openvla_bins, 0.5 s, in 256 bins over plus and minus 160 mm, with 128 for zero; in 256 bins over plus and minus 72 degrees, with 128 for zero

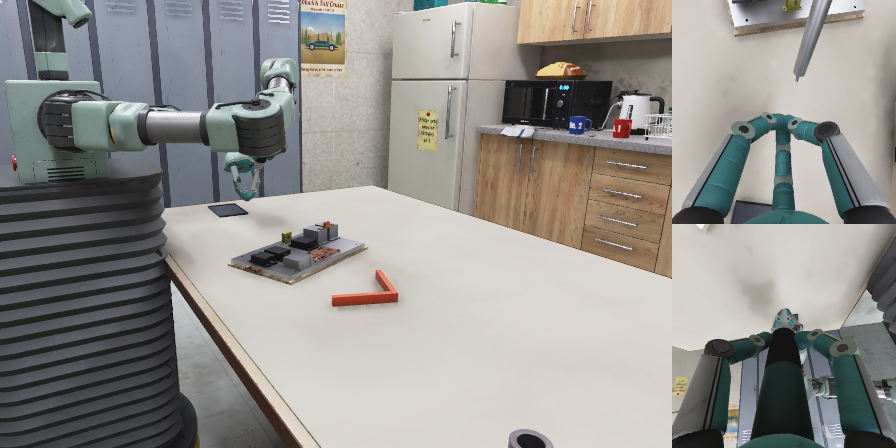R -197 -191 1338, -29 64 71, -92 -38 -3, 27, tips 0 -22 146, 19 10 146, -17 11 145. L -261 -83 1485, 29 92 -27, -38 -15 -91, 0, tips 0 4 146, 5 -1 145, -5 -4 146. Base. Camera 421, 1 -96 -27

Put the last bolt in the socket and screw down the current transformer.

139 131 119 121 127 122 22 128 128 128 128 128 128 128 128 128 120 122 138 130 128 129 2 128 149 138 151 115 144 105 115 144 128 128 128
